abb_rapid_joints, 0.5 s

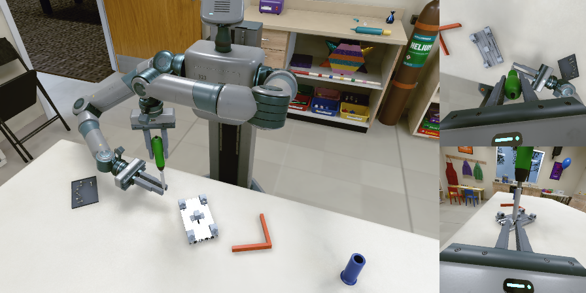R joints 38 57 -63 115 -40 32 -86, 487 -81 69, 8 98 -16, 100 -9 0, 16. L joints 109 8 -89 102 -71 89 -61, 488 -70 242, 0 0 -100, 43 -90 0, 36. Torso joints 601. Base. Camera 1135 379 889, -73 -27 -63, -35 94 1
T_ROB_R: MoveAbsJ [38.0,57.2,-63.1,115.5,-40.1,31.7,-85.7], vmax, fine, tool0;
T_ROB_R: g_MoveTo 15.8;
T_ROB_L: MoveAbsJ [108.7,8.4,-89.0,102.4,-71.4,89.4,-60.5], vmax, fine, tool0;
T_ROB_L: g_MoveTo 36.1;
Set_torso [601.0];
Set_base [0.0,0.0,0.0];

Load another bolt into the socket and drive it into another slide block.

T_ROB_R: MoveAbsJ [43.8,55.4,-67.9,115.6,-45.0,30.4,-79.8], vmax, fine, tool0;
T_ROB_R: g_MoveTo 9.8;
T_ROB_L: MoveAbsJ [110.0,13.1,-87.2,102.6,-69.6,92.4,-64.1], vmax, fine, tool0;
T_ROB_L: g_MoveTo 26.5;
